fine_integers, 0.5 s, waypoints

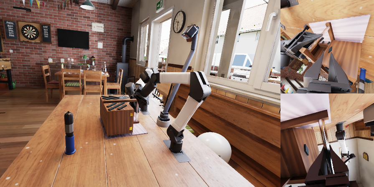R 199 -40 97, -7 96 -28, -100 -7 0, 14. L 195 31 166, 39 -51 -77, 39 85 -37, 20. Camera 474 923 483, -28 -93 -24, -96 27 7
19942,-3988,9708,-14726,13751,11084,1428,19538,3080,16600,3996,25372,-6432,1956

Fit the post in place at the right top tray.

19917,-3927,9900,-14739,13653,11172,4028,19550,3020,16703,3930,25393,-6499,1956
